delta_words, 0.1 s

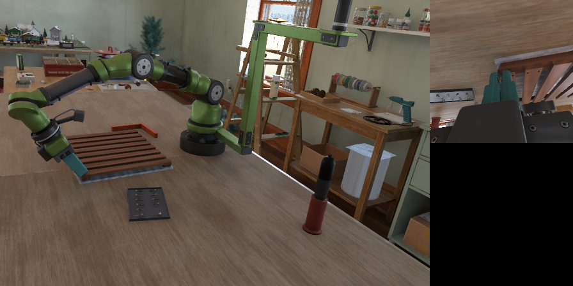R -319 435 842, 46 84 30, -54 0 84, 6. Camera 476, 4 36 93, 99 -11 0

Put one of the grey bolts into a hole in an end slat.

R down 3 close 6
